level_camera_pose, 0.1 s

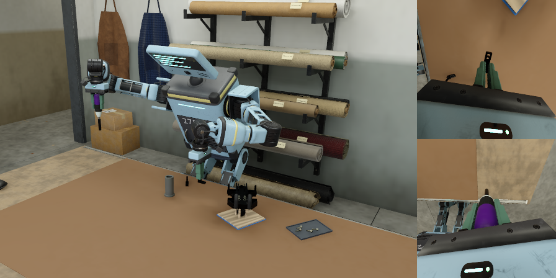R -561 511 2055, 0 100 -2, -95 0 31, 34. L -26 696 1604, 0 100 0, -50 0 -87, 6. Base. Camera 822, 0 31 95, 100 -2 0
R360628764500600498405500531034 L493674651500600500450500413006 B500500500

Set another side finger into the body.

R360627764500600498405500531000 L501672640501600500461500408000
